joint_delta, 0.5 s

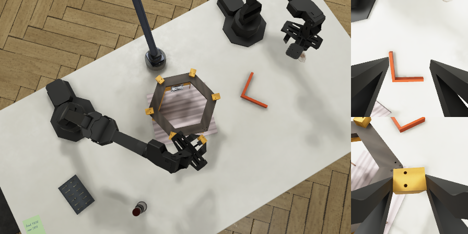R joints 35 36 39 38 86 119, 457 -43 258, -14 66 -74, 98 17 -3, 31. L joints 0 -20 102 0 98 -60, 309 469 269, -1 -1 -100, 87 50 -1, 44. Camera 515 -192 1414, -16 10 -98, 50 87 0

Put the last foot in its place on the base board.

R544499584523407442495 L500500500500500500499
